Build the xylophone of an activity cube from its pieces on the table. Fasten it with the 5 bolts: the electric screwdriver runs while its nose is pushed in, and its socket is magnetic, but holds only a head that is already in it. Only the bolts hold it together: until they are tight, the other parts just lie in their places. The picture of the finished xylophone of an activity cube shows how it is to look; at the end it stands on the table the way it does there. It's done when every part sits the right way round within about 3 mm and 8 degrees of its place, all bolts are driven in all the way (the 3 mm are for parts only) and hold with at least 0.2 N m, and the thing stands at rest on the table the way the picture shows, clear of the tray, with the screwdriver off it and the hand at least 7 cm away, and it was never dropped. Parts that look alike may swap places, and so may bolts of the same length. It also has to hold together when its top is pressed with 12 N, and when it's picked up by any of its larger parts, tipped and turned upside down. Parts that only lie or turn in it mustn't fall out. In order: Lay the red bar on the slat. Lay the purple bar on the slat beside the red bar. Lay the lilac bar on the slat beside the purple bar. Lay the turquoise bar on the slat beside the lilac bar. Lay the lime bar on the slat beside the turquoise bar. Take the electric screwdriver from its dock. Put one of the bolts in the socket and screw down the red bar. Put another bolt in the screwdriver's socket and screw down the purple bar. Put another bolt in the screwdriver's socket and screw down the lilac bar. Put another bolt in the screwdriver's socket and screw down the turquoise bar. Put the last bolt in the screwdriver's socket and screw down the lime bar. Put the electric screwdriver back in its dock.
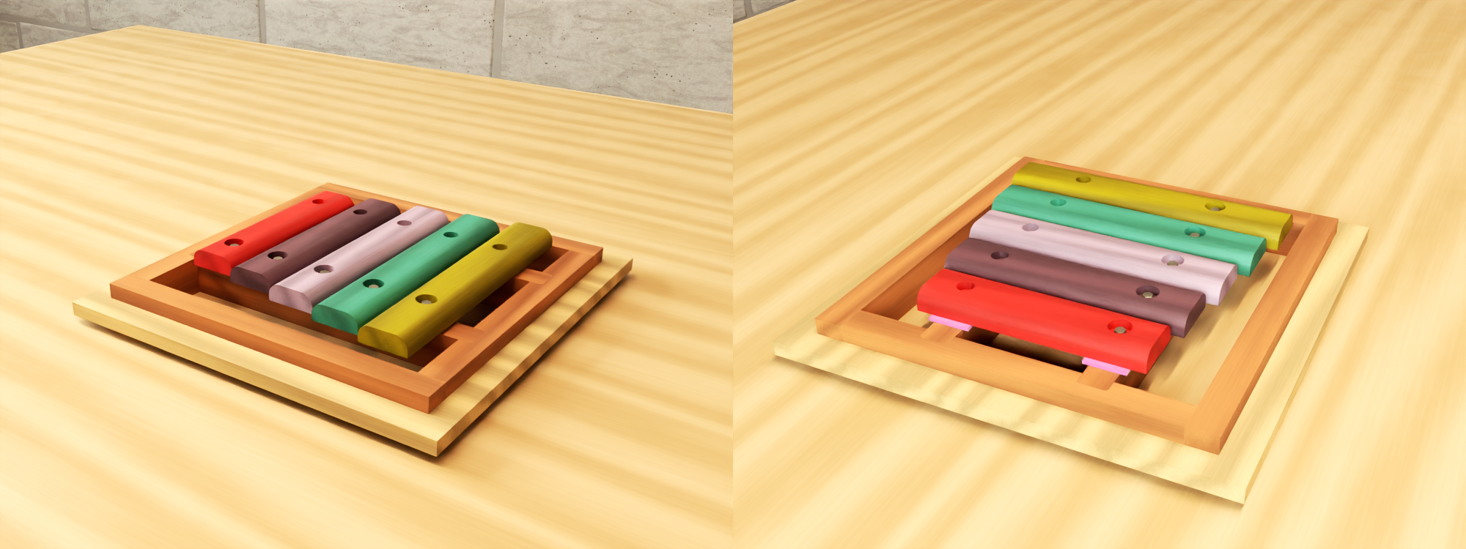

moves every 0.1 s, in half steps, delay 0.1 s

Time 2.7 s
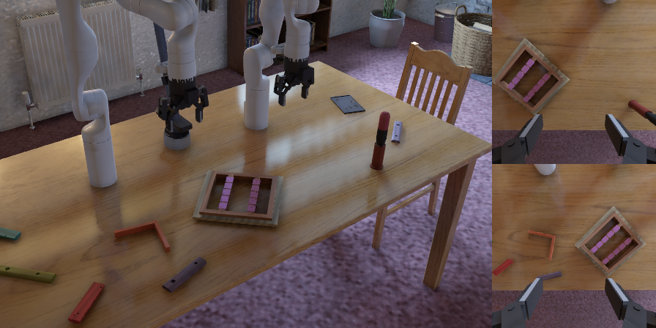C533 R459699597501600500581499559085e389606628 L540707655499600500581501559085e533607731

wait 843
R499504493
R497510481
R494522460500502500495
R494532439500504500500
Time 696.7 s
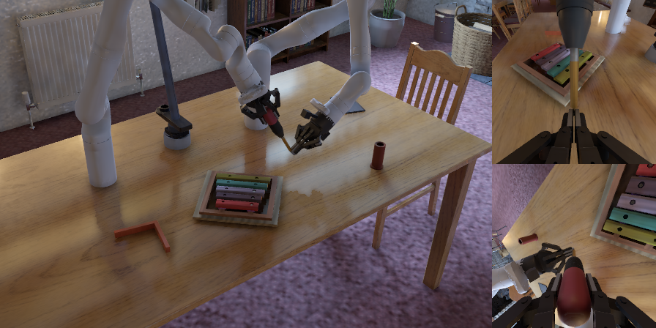C533 R523721651544587524412546492035e420611647 L544758664431561461452501588001e601651746

R500498500493488498500
hold
hold
hold
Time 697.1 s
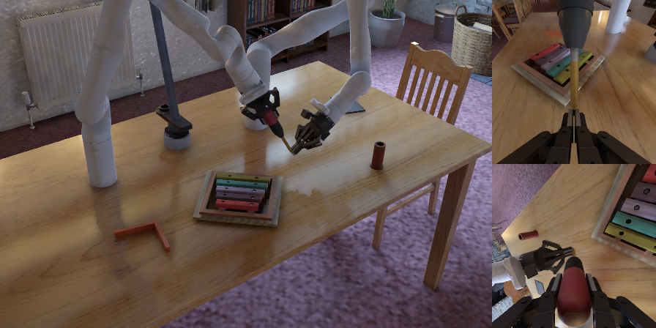C533 R523721651544587523413548484035e420611646 L544758663431561461452501588001e601651746

hold
hold
hold
hold
hold
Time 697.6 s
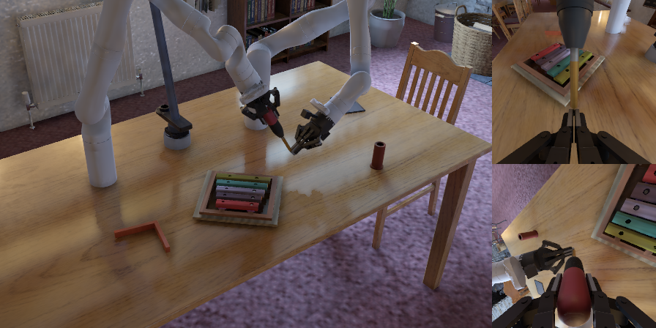C533 R523721651544587523413548484035e420611646 L544758664431561461452501588001e601651746

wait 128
L500502500500500500514
L500502500500500500508
hold
hold
hold
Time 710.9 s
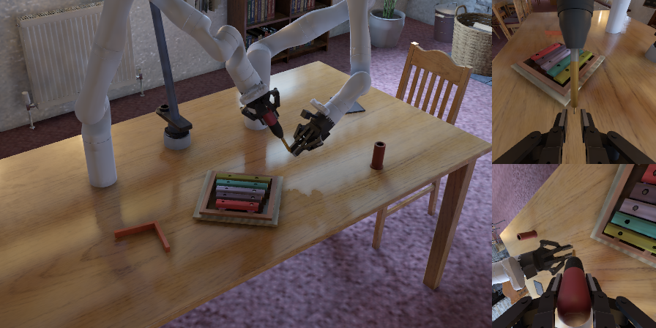C533 R523722651543587523413547484035e420611646 L544758664431561461452501588013e601651746

hold
R499492498
R495484497
R488472492500500500500
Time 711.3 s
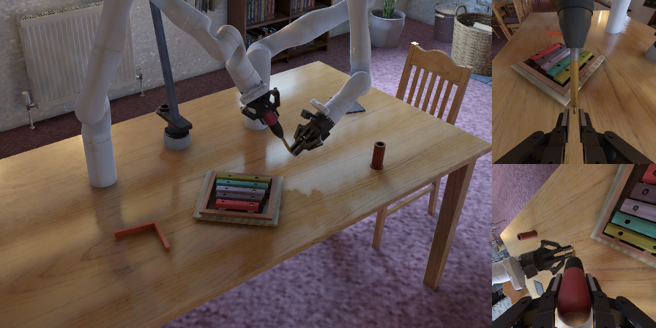C533 R523721651543587523413547484035e420611646 L544758664431561461452501588014e601651746

R481466485497498505500
R480468477494498511500 L499498496500500500503
R481474472490500516500 L495498486500502500500
R479486468489500521500 L488498471500506500496
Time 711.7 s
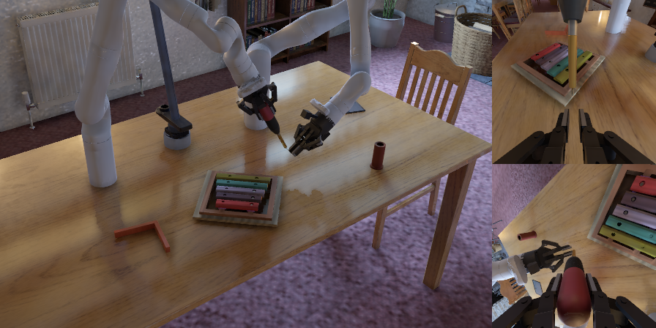C533 R519715647538590520411542482035e417610647 L544758663431561461452501588014e601651745

R481494466489500523500 L477500453500512500500e496504435
R482502465489500523500 L470502436502518499492
R484506464489500521500 L463506421502522499500
R485510465489500521500 L460512415500524500500
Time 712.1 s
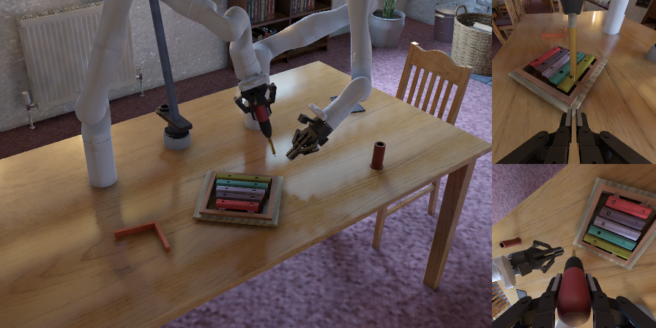C533 R515713641525596513406527480035e421612648 L540758654428561467460501591006e601652733

R488514468487500522500 L457520415500524500500
R489518470487500522500 L460526424500522500500
R492524475489500521500 L465532443500520500500
R496526480492500518500 L475536463499514498500
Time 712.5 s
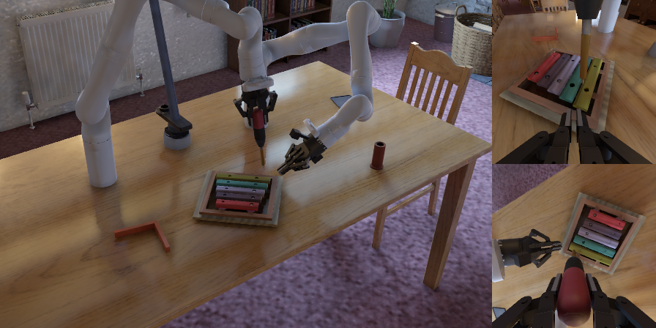C533 R512717633508600504403508478035e432617650 L531762635423561482478501598006e598663705

R499526487495500512500 L484532479499508498500
R499524490495500507500 L491526489
R499520496 L497520497500500500500
R497518500 L497514500
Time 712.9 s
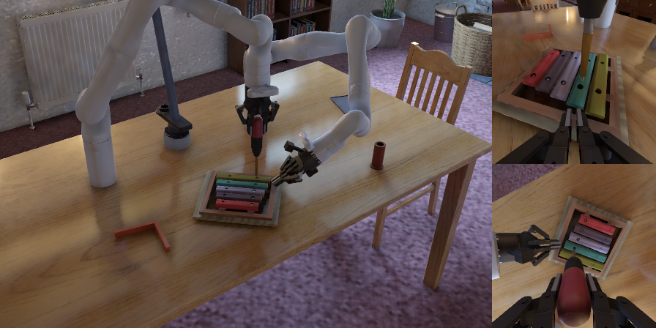C533 R511723630500600499402500478035e437620650 L528769631422562486484501599006e598668699

R498514501 L499510498
R501506502 L499506498
hold
hold
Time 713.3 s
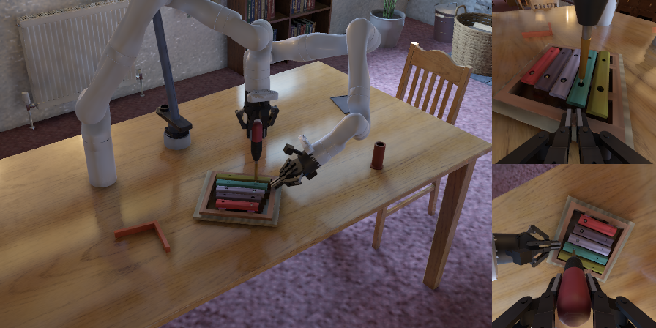C533 R511725630500600499403500478035e438620650 L528770631422561486484501599005e598669699

hold
hold
hold
hold
hold
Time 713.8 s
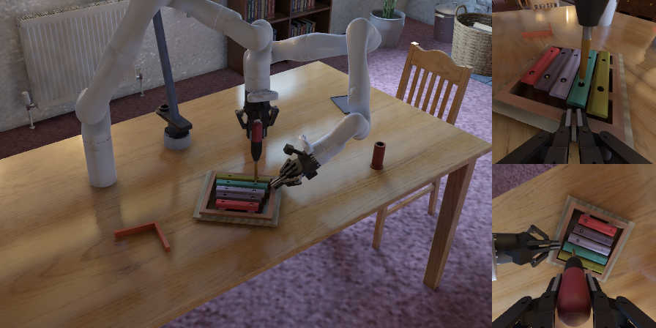C533 R511725630500600499402500478035e438620650 L528770631422561486484501599005e598669699

hold
R500498500
hold
hold
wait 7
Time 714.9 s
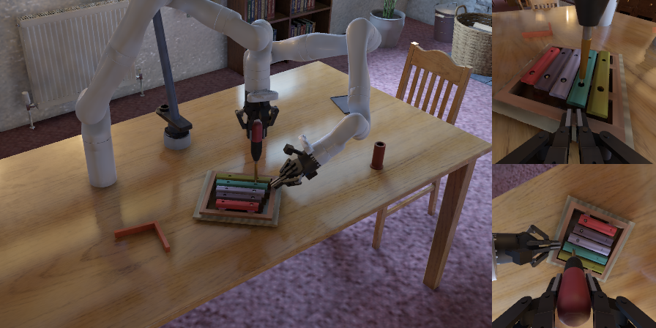C533 R511725630500600499402500478035e438620650 L528770631422561486484501599005e598669699

hold
hold
hold
hold
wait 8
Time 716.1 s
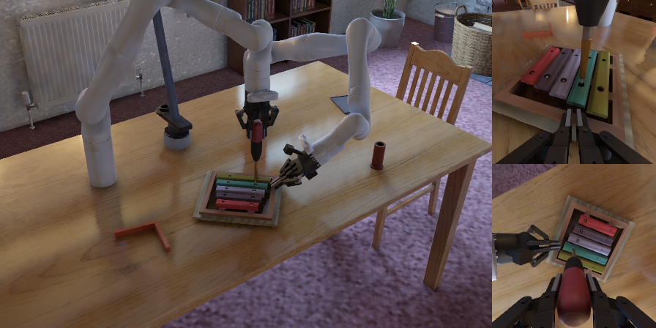C533 R511725630500600499402500478035e438620650 L528770631422561486484501599005e598669699

hold
hold
hold
hold
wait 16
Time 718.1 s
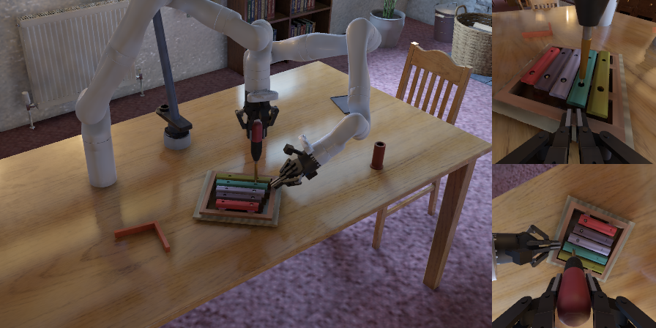C533 R511725630500600499402500478035e438620650 L528770631422561486484501599005e598669699

hold
hold
hold
hold
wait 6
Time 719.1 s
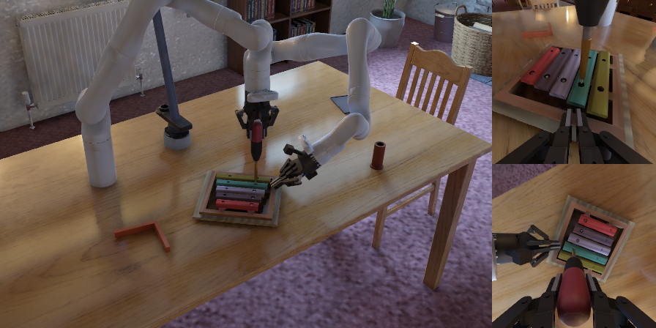C533 R511725630500600499402500478035e438620650 L528770631422561486484501599005e598669699

hold
hold
hold
hold
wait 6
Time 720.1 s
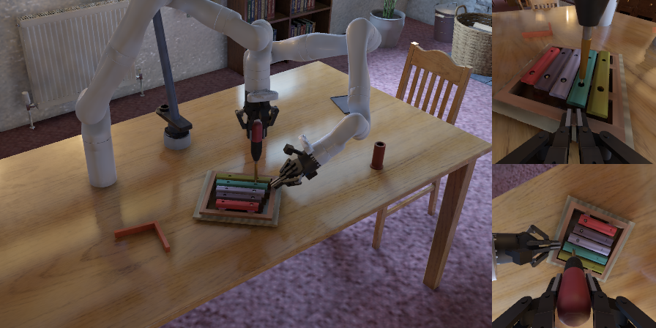C533 R511725630500600499402500478035e438620650 L528770631422561486484501599005e598669699

hold
hold
hold
hold
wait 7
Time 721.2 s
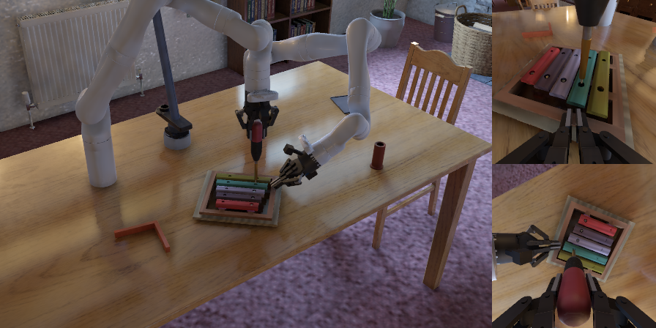C533 R511725630500600499402500478035e438620650 L528770631422561486484501599005e598669699

hold
hold
hold
hold
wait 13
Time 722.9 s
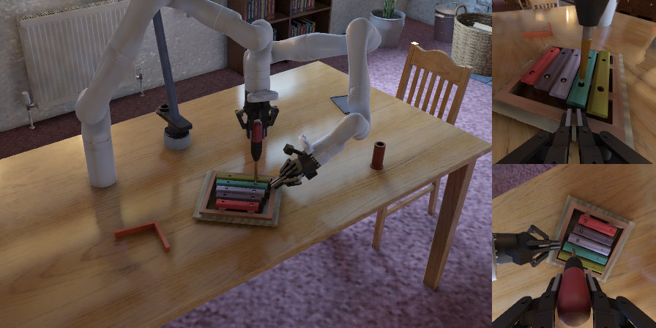C533 R511725630500600499402500478035e438620650 L528770631422561486484501599005e598669699

hold
hold
hold
hold
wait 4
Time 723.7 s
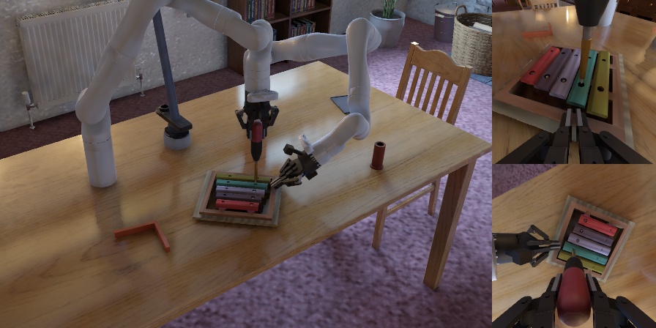C533 R511725630500600499402500478035e438620650 L528770631422561486484501599005e598669699

hold
hold
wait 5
R500500500
R500502500
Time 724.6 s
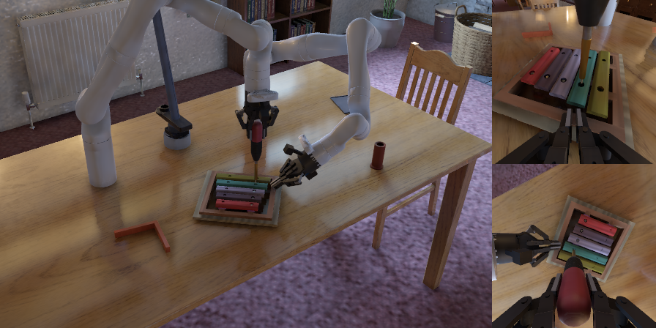C533 R511725630500600499402500478035e438620650 L528770631422561486484501599005e598669699

R498506501
R498506501
R500506500
R502504499
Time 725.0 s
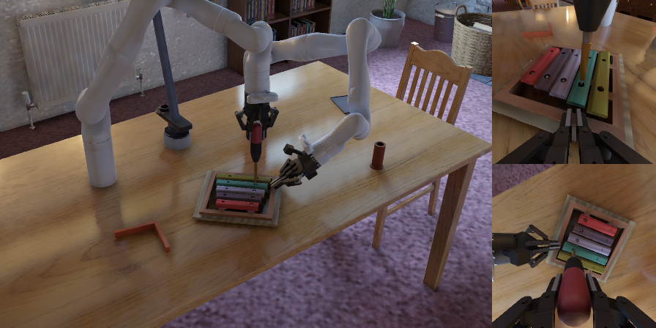C533 R511727630500600499402500478035e438620650 L528770631422561486484501599005e598669699

hold
R500502500
R500502500
R500502500
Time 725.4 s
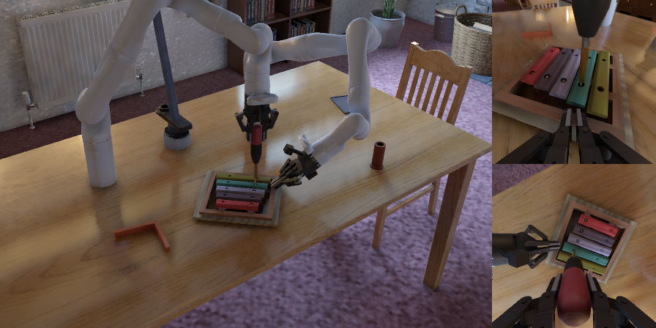C533 R511728630500600499402500478035e439621650 L528770631422561486484501599005e598669699

R500502500
R500502500
hold
hold
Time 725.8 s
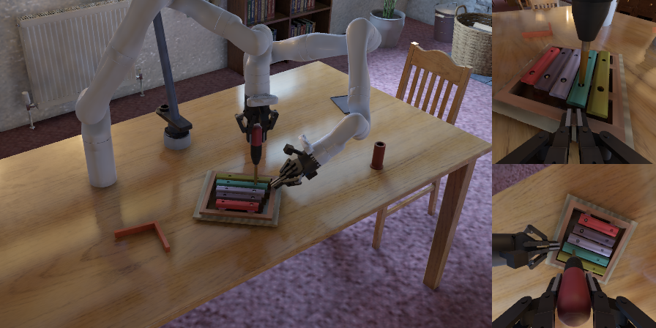C533 R511729630500600499402500478035e439621650 L528770631422561486484501599005e598669699

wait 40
R500500500
R500504500
R500508500
R500510500
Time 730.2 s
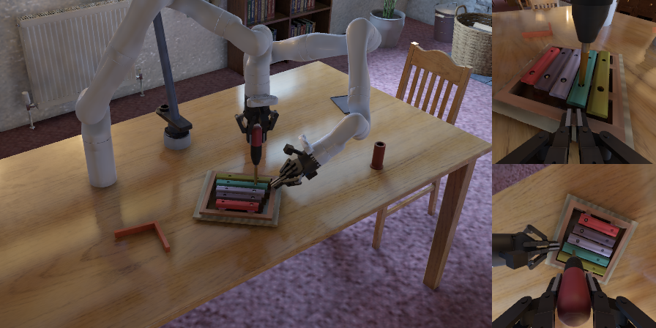C533 R511730630500600499402500478035e439621650 L528770631422561486484501599005e598669699

R500510500
R500514500
R500514500500500500500
hold
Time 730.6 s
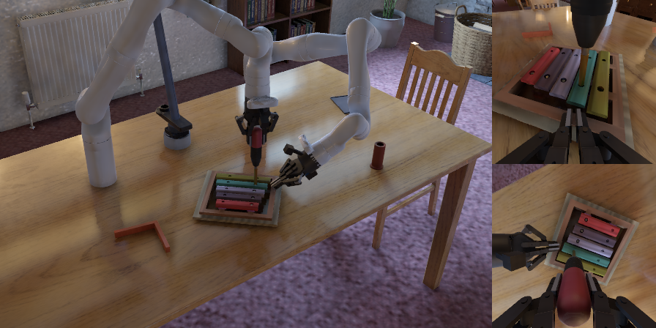C533 R511731630500600499402499478035e440621650 L528770631422561486484501599005e598669699

hold
hold
R500512500
hold
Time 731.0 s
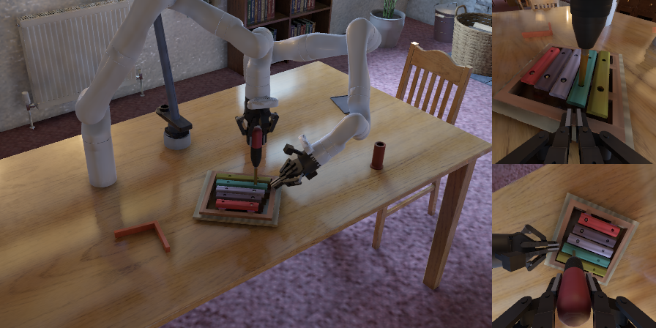C533 R511731630499600499403499478035e440622650 L528770631422561486484501599005e598669699

R498512501
hold
hold
hold
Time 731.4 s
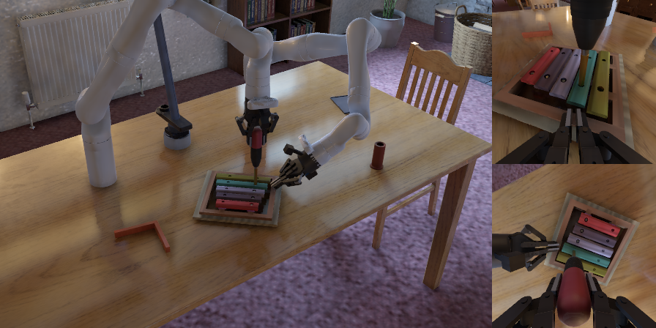C533 R511731630499600499402499478035e440622650 L528770631422561486484501599005e598669699

hold
hold
R498512501
hold
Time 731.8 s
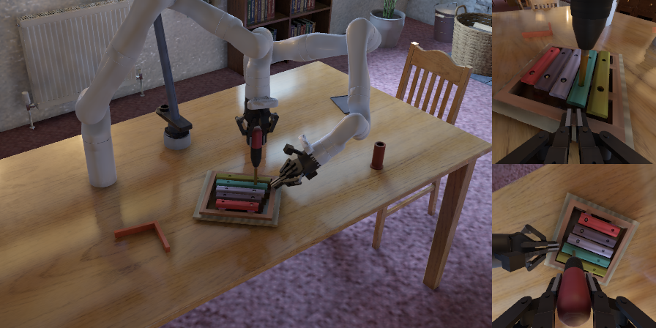C533 R511731630499600499403499478035e440622650 L528770631422561486484501599005e598669699

hold
hold
R498512501
hold
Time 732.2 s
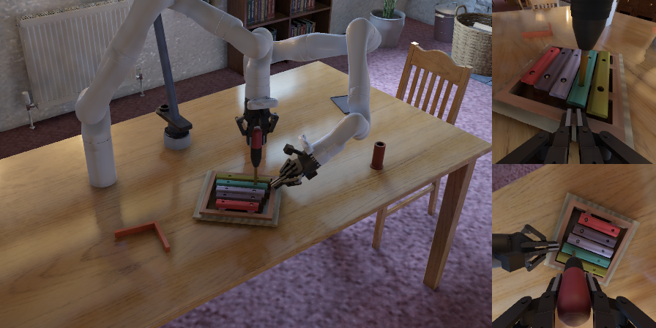C533 R511731630499600499402499478035e440622650 L528770631422561486484501599005e598669699

hold
hold
hold
hold
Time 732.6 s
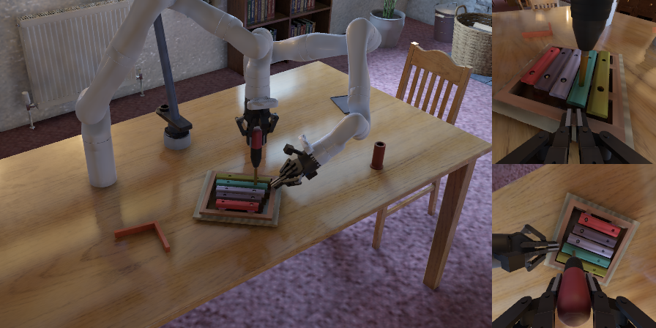C533 R511731630499600499402499478035e440622650 L528770631422561486484501599005e598669699

R498512501
hold
hold
hold
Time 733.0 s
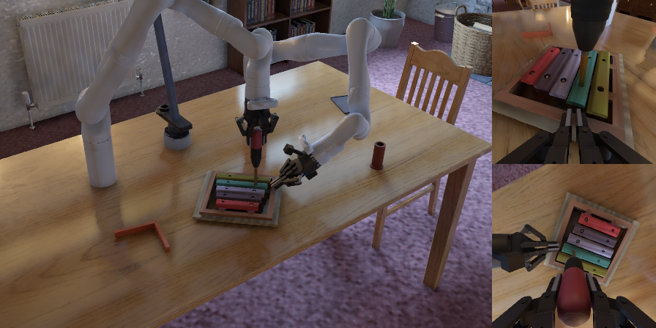C533 R511732630499600499402499478035e440622650 L528770631422561486484501599005e598669699

R498512501
hold
R500512500
hold
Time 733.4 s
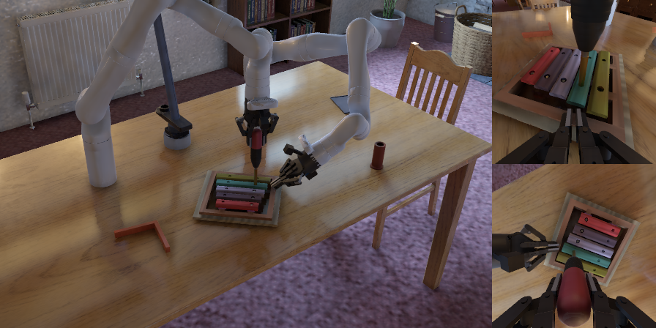C533 R511732630499600499402499478035e440622650 L528770631422561486484501599005e598669699

hold
hold
hold
R498512501
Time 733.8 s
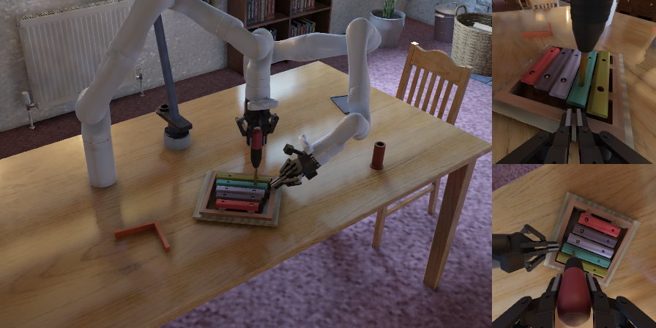C533 R511732630499600499403499478035e440622650 L528770631422561486484501599005e598669699

hold
hold
R497512500
hold
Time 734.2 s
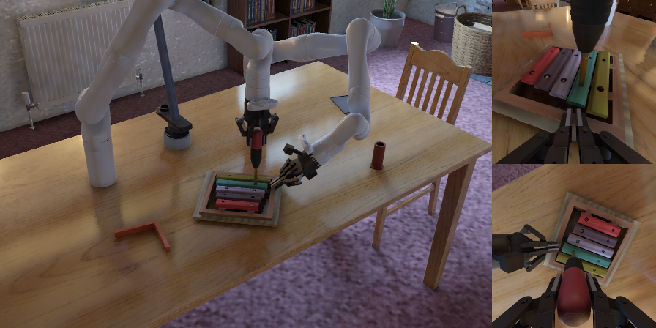C533 R511732630499600499402499478035e440622650 L528770631422561486484501599005e598669699

hold
hold
R500512500
hold
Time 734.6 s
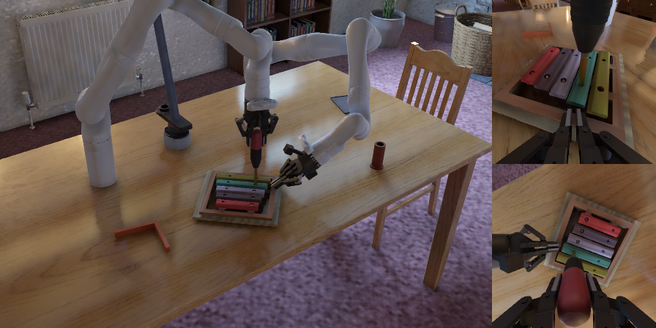C533 R511732630500600499402500478035e440622650 L528770631422561486484501599005e598669699

hold
hold
hold
hold
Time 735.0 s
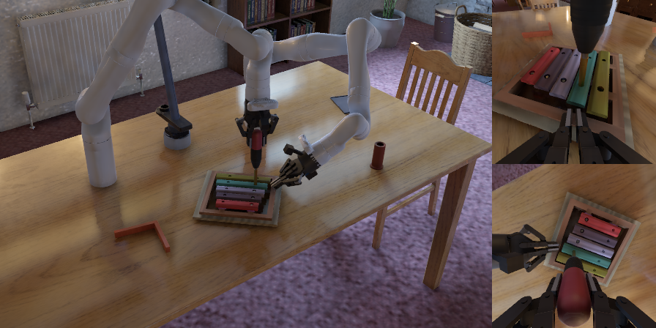C533 R511732630499600500403499478035e440622650 L528770631422561486484501599005e598669699

hold
hold
R498512501
hold
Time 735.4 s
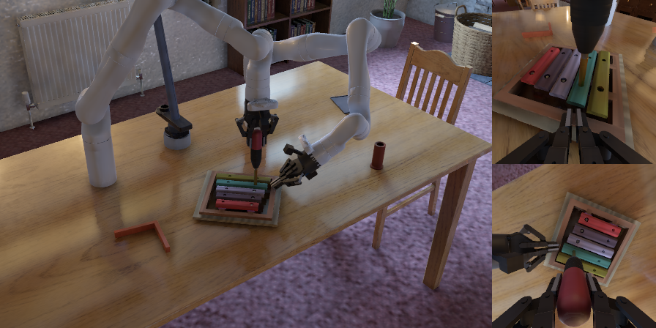C533 R511732630499600499403499477035e440622650 L528770631422561486484501599005e598669699

hold
hold
hold
hold
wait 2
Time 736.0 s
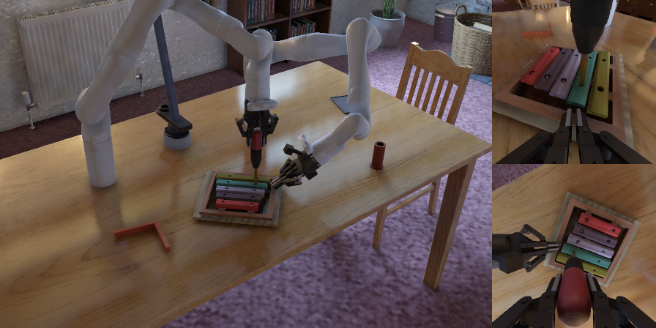C533 R511732630499600499403499478035e440622650 L528770631422561486484501599005e598669699

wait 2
R500508500
R500504500
R500498500
R498490501
R498480501
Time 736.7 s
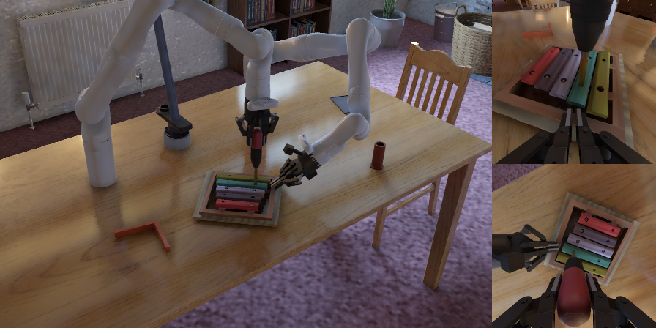C533 R511731630499600499402499478035e440622650 L528770631422561486484501599005e598669699

R498468501
R500464500
R499476498
R500488497
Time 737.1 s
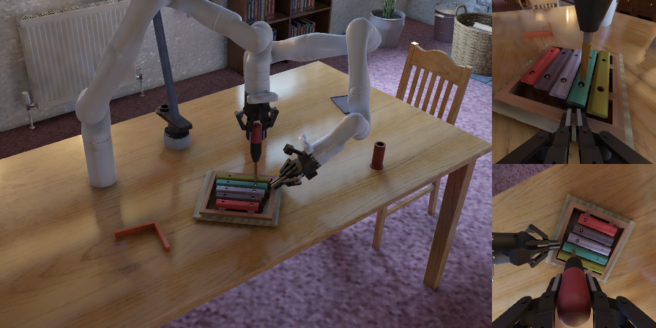C533 R511726630500600499403499478035e438620650 L528770631422561486484501599005e598669699

R500494500
hold
hold
R500498500
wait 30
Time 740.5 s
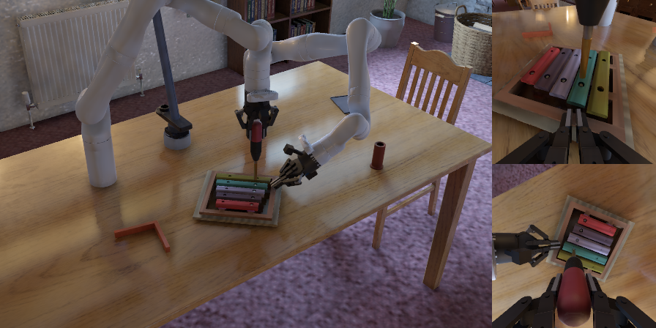C533 R511725630500600499403499478035e438620650 L528770631422561486484501599005e598669699

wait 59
R500492500 L501498502
R500482500502500499500 L508484503
R504470507505494490500 L523464511
R509458519510488478500 L541446520
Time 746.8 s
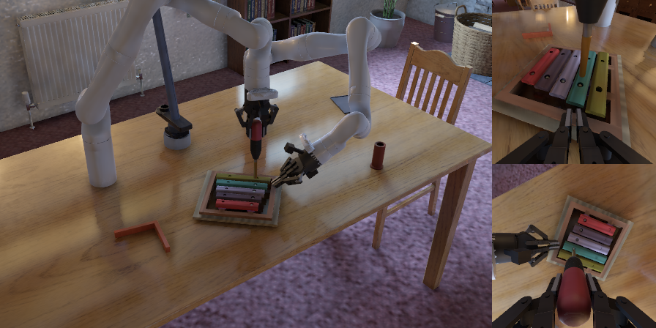C533 R511722631502600501403502476035e436619649 L530767632422562486483501599006e598667701

R515454538515482466500 L557444538
R519452555518478454500 L569452557
R520462562517476453500 L576468571498500501503
R520472559514480458500 L580480579
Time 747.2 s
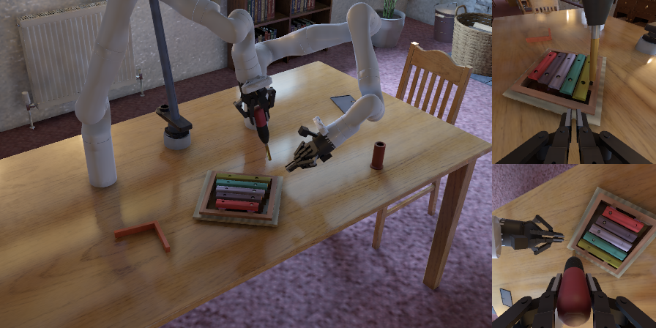C533 R515714641529594515413533464035e418611646 L543757643423562485483502598006e600659715

R518490545510486469500 L579490580501502502500e516490563
R518506529507490478500 L577494579
R515514517 L576498577
R509514508502498496500 L579502580
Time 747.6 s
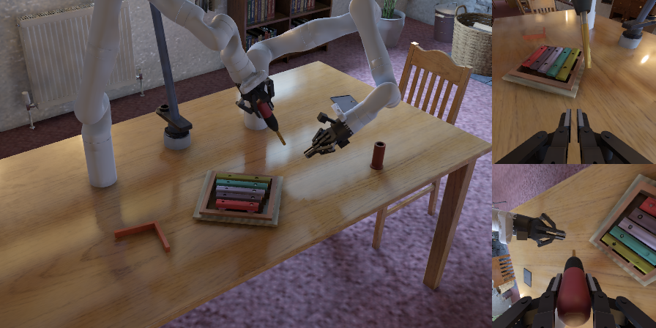C533 R519714648543588523422548460035e414609644 L560755660423562486483502599008e603657729

R505508506 L577502579
L576504580
R500500500 L574504581500500500505
L572502585
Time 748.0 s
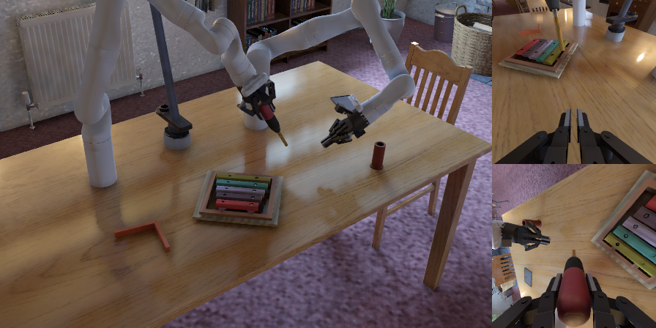C533 R520716649543587523423549460035e415610644 L576755677423562485483502599008e606659742

L568502589502500496500
R500498500 L564504590505502490500
L562504592505500482497
L561504593506500476500
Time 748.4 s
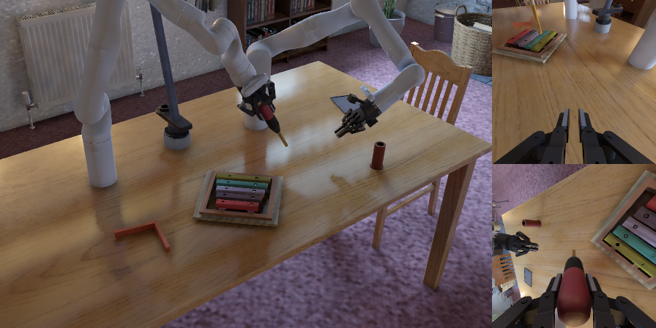C533 R520716649543587523423549460035e415610644 L588756694426565486483502599013e606658750

L555504596506500476500
L549506595507500475500
L546506601506498473500
L540502603505500472500
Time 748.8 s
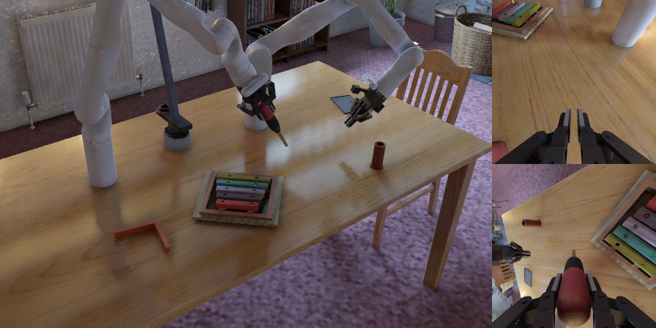C533 R520716649543587523423549460035e415610644 L600757717441580489482501598009e597648764

L531502608506500473500e447448546
L527500607506498473500
L526500608506498473500
L524500606506498473500
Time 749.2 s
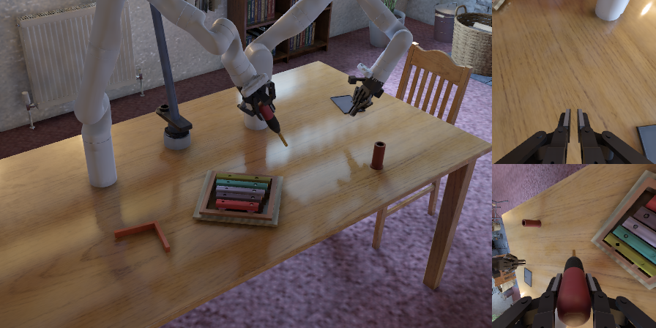C533 R520716649543587523423549460035e415610644 L606758740457590492481500598009e586637774

L522502606504498475500
L521502612504498475500
L523502613506500473500
L523502613506500473500
